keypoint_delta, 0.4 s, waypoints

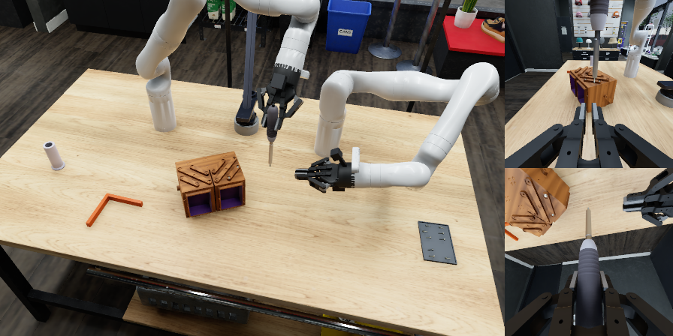R 61 680 868, -28 76 -59, 90 -1 -44, 29. L 161 851 832, -96 19 21, 21 -1 98, 8. Camera 1046, 1 70 71, 100 -1 0

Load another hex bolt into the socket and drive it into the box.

R426521559524501490473502514 L597491484529576498530579489
